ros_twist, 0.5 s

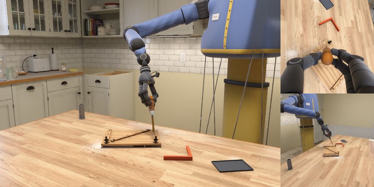R 726 20 211, 14 47 -87, 92 27 29, 18, tips 0 -25 175, 15 18 177, -15 13 176. Base. Camera 1496 1142 523, -52 -83 -19, -85 53 0

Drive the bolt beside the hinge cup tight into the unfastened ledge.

twist: {linear: {x: 0.028, y: 0.064, z: 0.001}, angular: {x: -0.26, y: 0.09, z: 0.10}}
gripper: {position: 0.003}
thumb: {thumb_x: 0.000, thumb_y: 0.000, thumb_z: 0.000}
index: {index_x: 0.000, index_y: 0.000, index_z: 0.000}
middle: {middle_x: 0.000, middle_y: 0.000, middle_z: 0.000}
cmd_vel: {linear: {x: 0.000, y: 0.000}, angular: {z: -0.003}}
